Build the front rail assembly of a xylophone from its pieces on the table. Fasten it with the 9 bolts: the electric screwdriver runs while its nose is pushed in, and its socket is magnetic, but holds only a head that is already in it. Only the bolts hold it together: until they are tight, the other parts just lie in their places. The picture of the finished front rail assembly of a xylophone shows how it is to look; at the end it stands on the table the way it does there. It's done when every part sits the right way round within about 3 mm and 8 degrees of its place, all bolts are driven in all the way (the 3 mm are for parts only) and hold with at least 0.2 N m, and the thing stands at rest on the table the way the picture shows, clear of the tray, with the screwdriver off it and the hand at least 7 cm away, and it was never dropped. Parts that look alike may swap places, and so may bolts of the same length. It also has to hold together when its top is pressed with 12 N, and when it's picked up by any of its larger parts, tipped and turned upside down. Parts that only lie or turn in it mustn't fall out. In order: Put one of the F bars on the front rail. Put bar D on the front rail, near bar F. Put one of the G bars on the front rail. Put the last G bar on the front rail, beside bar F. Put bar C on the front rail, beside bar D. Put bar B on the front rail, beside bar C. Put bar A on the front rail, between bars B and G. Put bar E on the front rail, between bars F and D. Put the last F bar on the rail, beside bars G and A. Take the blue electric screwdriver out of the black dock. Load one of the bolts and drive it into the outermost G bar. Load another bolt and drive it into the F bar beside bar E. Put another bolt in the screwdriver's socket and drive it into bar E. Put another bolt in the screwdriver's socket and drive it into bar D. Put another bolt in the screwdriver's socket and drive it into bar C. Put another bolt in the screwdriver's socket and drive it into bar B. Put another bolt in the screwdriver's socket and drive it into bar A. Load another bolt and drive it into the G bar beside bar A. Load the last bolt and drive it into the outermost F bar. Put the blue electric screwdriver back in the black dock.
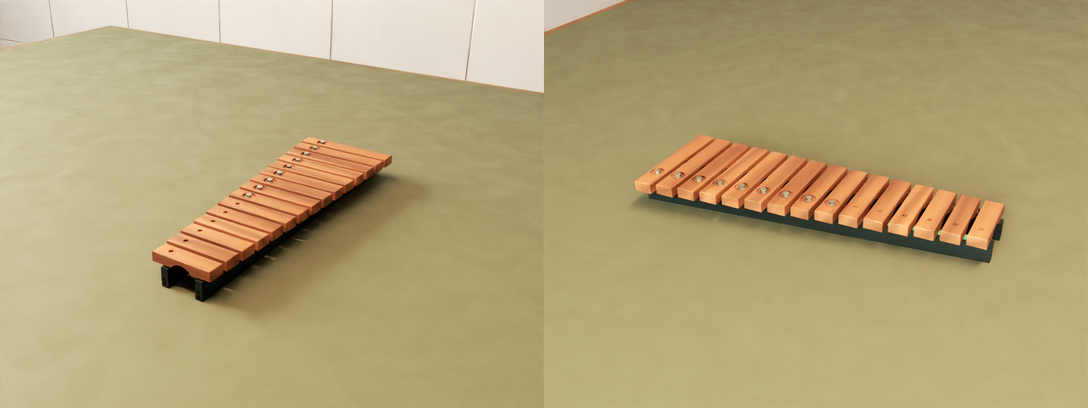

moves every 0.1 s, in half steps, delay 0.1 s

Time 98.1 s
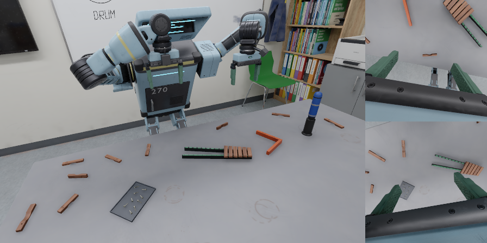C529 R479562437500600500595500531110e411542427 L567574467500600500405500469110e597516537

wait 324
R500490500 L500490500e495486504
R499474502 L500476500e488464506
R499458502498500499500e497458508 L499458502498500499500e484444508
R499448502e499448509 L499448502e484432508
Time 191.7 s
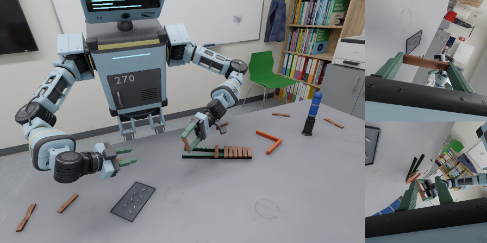C529 R441612392563544564460447575036e353574411 L496613402436539433483409463088e567567503

R413506474505522548503 L538520488535494483500
R403508470506526554500 L541524495536492481500
R397508468503530557496e439446505 L545524503540490479500
R395508468502534556500 L549530514542488476500
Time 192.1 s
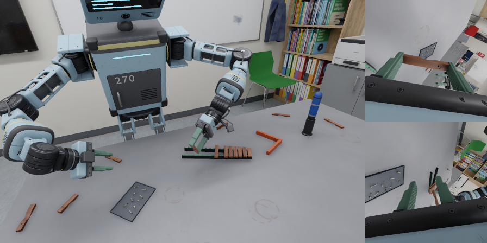C529 R421614385553565554499437577036e340565412 L505618402447564444474425439088e568553495

R393504467499538553500 L548528522540488475500
R393506467498540550500 L541526529538488478500
R391508466495542548500e452460519 L531522535536488477500
R394512465493544547500 L526520543535486476500
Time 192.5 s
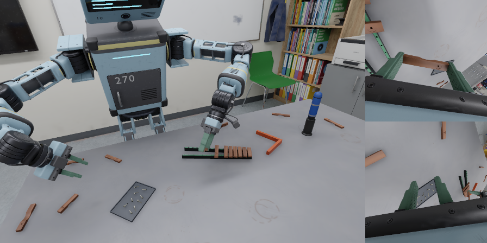C529 R397616378538584538545447572035e328556416 L514623408465585462470451418088e568546491

R394516465491546543500 L519518548536486474500e492470477
R397524468489546539500 L515518555536486474500
R400528467486548537500 L510514554533486475500
R400530467484550535500 L510516551530486475500
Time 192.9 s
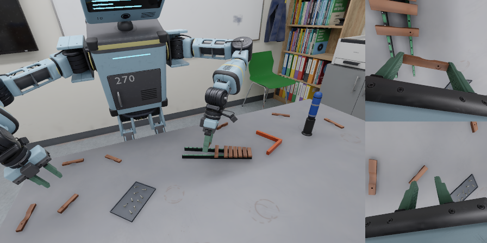C529 R375620370521596519580472552035e319552421 L518627419485597483473479406088e566541486

R405536468483548534500e475490521 L509522546525488479500
R413540470482544529500 L506528536520492482500
R432542475485534521500 L504530525514494488500
R453546486489524515500 L501528516507496493500
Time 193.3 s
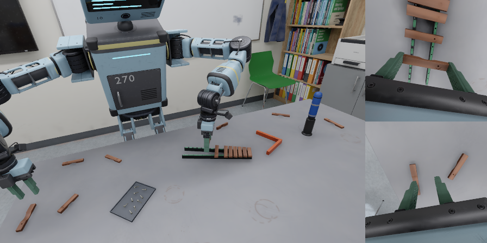C529 R356629364504600503597496525035e315551425 L519632427499600498478498402088e563542481

R476538492494514508500 L501520506504498498500
R491526496 L500514503
R498516499499500502500 L500508500
R502508501
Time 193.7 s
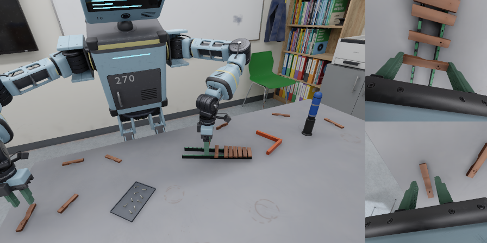C529 R353635363500600500598500519035e315553425 L519636428500600500479500402088e562543480

L498500499
hold
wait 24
R499506502 L500504500
R499514502500502500500 L500510500
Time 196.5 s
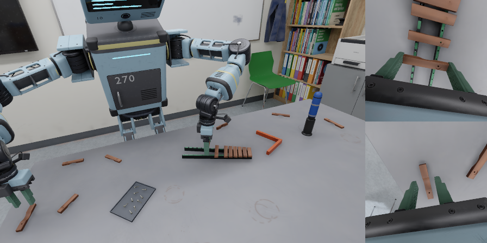C529 R353635363500600500598500519035e315553425 L519636428500600499479500402088e562544480

R497526500 L500516500498500499500
R497534500 L500518500e495504494
R497534500 L500518500
R500530500 L501516498
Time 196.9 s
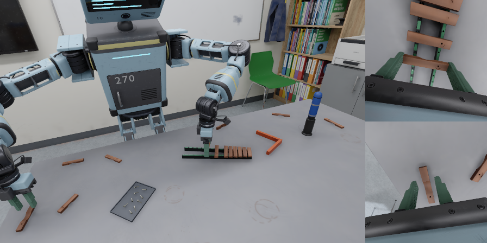C529 R353641363500600500598500518035e317556424 L519639428501600499479499402088e561545479

R500522500 L502512501
R500510500500500500500 L500506500
L499502502
hold
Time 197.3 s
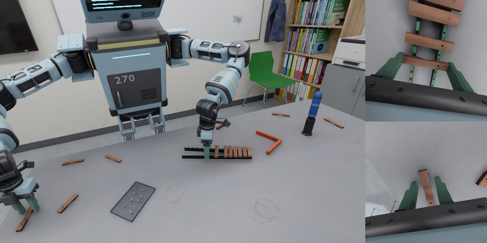C529 R352645363500600500598500518035e318557424 L519641428501600499479499402088e561546479

hold
hold
R500500500500500500473 L500500500500500500514
L500500500500500500509
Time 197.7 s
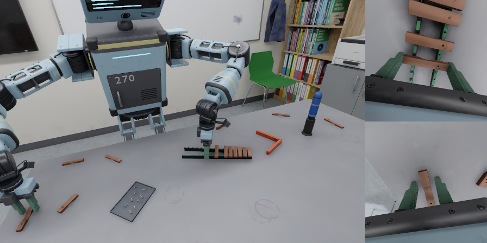C529 R352645363500600500598500518035e318557424 L519641428501600499479499402095e561546479

hold
hold
hold
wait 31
R500496500 L500496500
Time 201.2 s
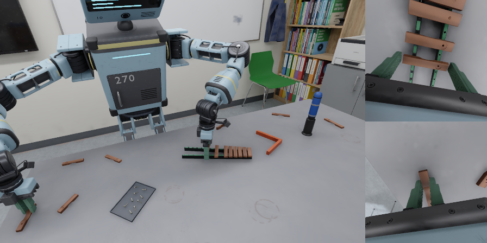C529 R352645363500600500598500518015e318557424 L519641428501600499479499402097e561546479

R500490500 L500490500
R504480501502498497500 L500480500
R516470505503494492500 L498472499499500502500
R536460511503488482500 L491464496497502508500
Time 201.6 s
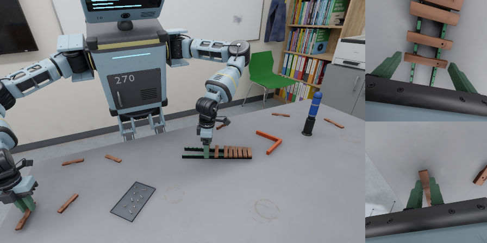C529 R354641364503600501598497520015e317556424 L519637428500600498479498402097e562544480

R558454522505478469500e484482508 L479458492494506518500
R577452531506470460500 L463458483489512529500e515490523
R591454534507466453500 L450464476485514538500
R599458534505464449500 L438466470480516548504
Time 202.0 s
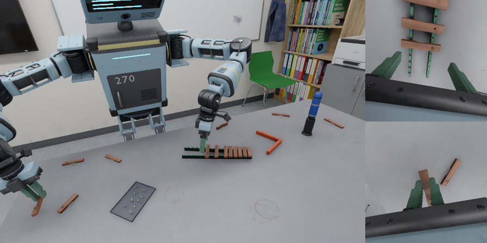C529 R370631370529595509587470539015e314553426 L511629424480598491473486405097e565542485

R600468535501464447500 L429470468476518554500
R603474538498466444500 L426468466472518556500
R604480541495468442500 L424470465471518558500
R606484542491470441500e513534499 L427470464469516557505
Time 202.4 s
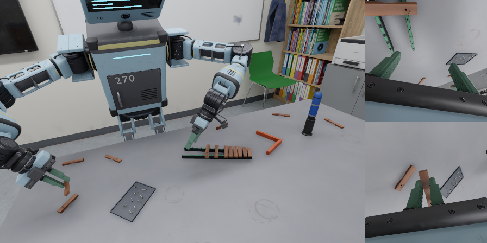C529 R392625378561577520556441558015e315559427 L495622417441578479473456414101e567552490

R607484540489474440500 L430472467467512553500
R606480542487476439500 L431472465467510553504
R603478542485480439500 L430470467466510554500
R602474539481484437500 L432466468463508555500
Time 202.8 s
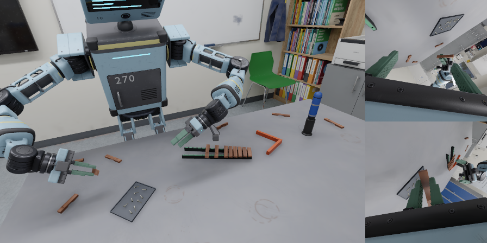C529 R415620387585546527514431571015e320570427 L481615410415543470489429431110e562570492

R601470538480486436500 L435466470464506550500
R596470535481490442500e552594523 L438470473470504542500e433602501
R590470533482494450500e561598532 L437474474475502534500e424594497
R579478530488496462500 L439484478482500524500e426576493
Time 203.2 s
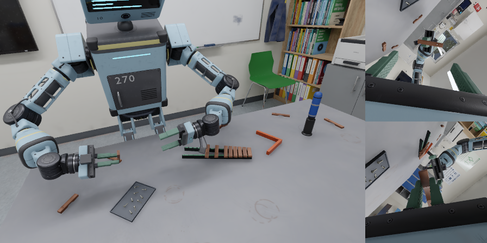C529 R436614395595510531479444580015e331589431 L467608403406506468512415449110e548592492

R566486525492498477500 L447492481491500513500
R550494519497500488500 L459498485498500506500
R532498511 L471498489
R518500506498500499500 L482500494
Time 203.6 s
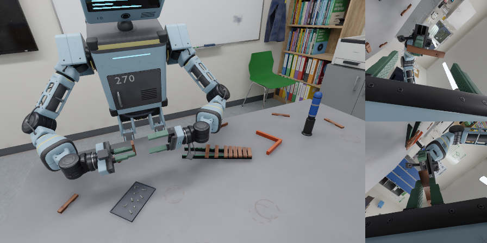C529 R447612399595499531473449582015e339596433 L458607400405499467517414453110e540598488

hold
hold
hold
hold
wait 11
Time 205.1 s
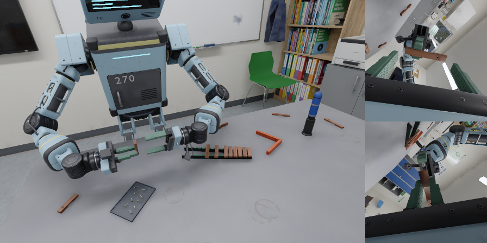C529 R448612400595500532473450582015e339596433 L457607399406499467517414453110e539598488

hold
L496500499
L488500496
L480498493
L473498490498500499500
L468498489
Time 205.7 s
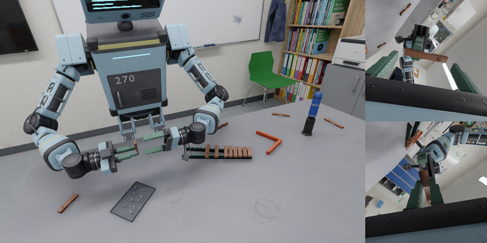C529 R448612400595500532473450582015e339596433 L454607398406499467517413453110e537598486

L470498491
L476500492
L482500494
L490500497
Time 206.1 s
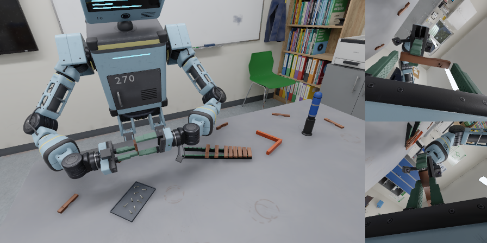C529 R448612400595500532473450582015e339596433 L448606396405499467517413453110e534599483

hold
hold
L500500500500500500483
hold
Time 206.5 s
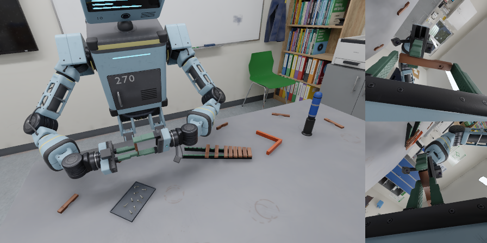C529 R448612400595500532473450582015e339596433 L447606396405499467517413453109e533599483

hold
hold
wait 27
R500500500500500500517
hold
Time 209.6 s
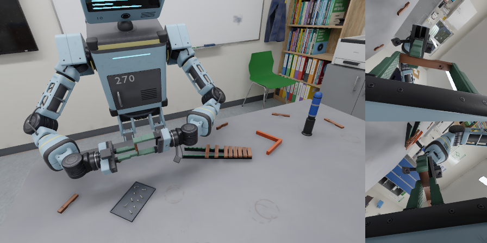C529 R448612400595500532473450582017e339596433 L447606396405499467517413453101e533599483

hold
hold
hold
R496500499 L506500502
R490500497 L512500504
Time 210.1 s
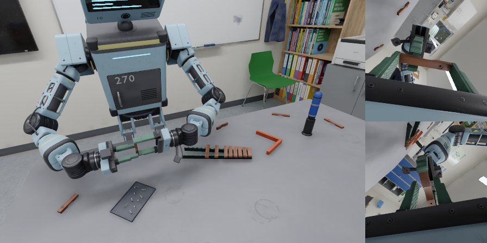C529 R447612399595500532473450582032e339596433 L448606396405499467517413453101e534599483

R482500494499500502500 L523502509502500497500
R474502491499500504500 L531506515506500492500
R466500493496500512500 L541512522513500482500
R460498491494500523500 L549520528521498471500
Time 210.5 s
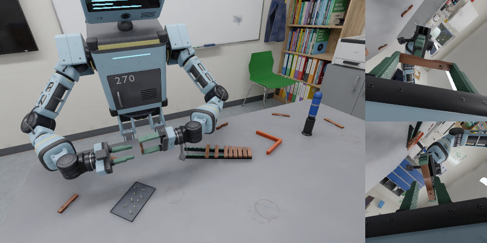C529 R442612398595504531475450583032e335594433 L454608400406508467511415449101e541595486

R458498490490500535500 L556526535529496459500
R460498491486500544500 L557532541535496451500e583382488
R460500494484500550500 L560532543536494447500
R456504493484500553500 L563530546537490445500
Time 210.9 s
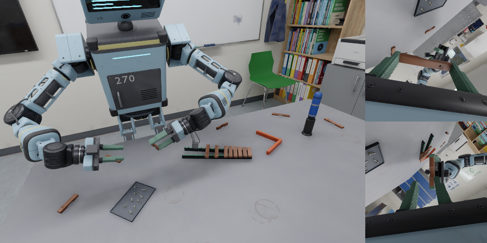C529 R433612396589536529490453588032e325580428 L466614408416546470486430430101e558572484

R456506493484498553500 L562526545536488447500
R459508492484498550500e488438476 L560524543534488450500
R455510490483500552500 L560524543532486449500
R449510488483500554500 L562524545531484446500
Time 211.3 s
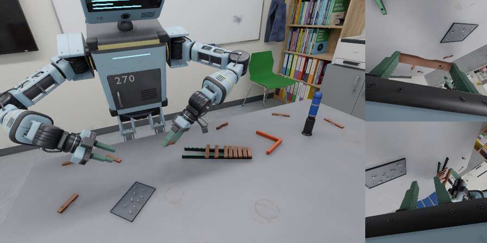C529 R424614394568570523506464593032e322567424 L479620418443580479472458413101e562552482

R447510489483500557500 L563528543528482444500
R448512490483500557500 L563532543527482443500
R450512491482500556500 L556534538523482448500e475474462
R450512491483500554500 L548538532520484452500
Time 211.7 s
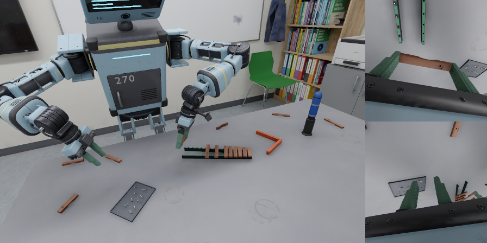C529 R412616392533594511518483597032e324560419 L493626427482598492474487404101e560544476

R457512491486500547500 L534540525515488466500
R466512495489500539500 L520540517510494480500
R475506497492500529500 L510532510505498489500
R484504498494498518500 L502524504
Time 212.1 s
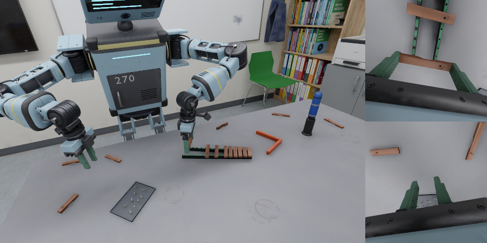C529 R404618390504600501521498598032e329558415 L499634431501600499479499402101e556546471

R491502499497498510500 L500514500
hold
hold
hold
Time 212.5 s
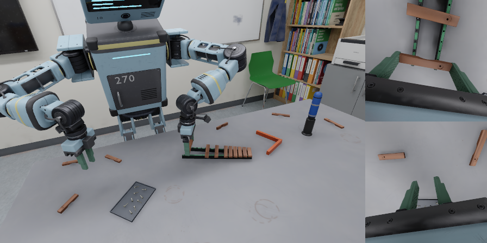C529 R403618390499600500520500598032e330558415 L499636431501600499478499402101e555547471

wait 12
L500502500
L499506502500498500500
L499514502
L500518500
L501518498
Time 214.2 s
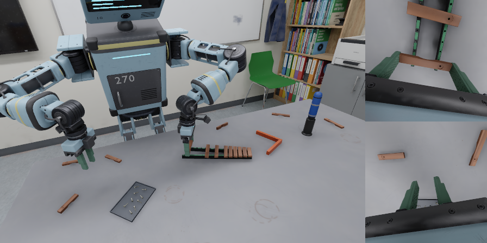C529 R403618390499600500520500598032e330558415 L499638431501600499479499402101e555549470

L500518500e496504495
L500514500
hold
L500502500
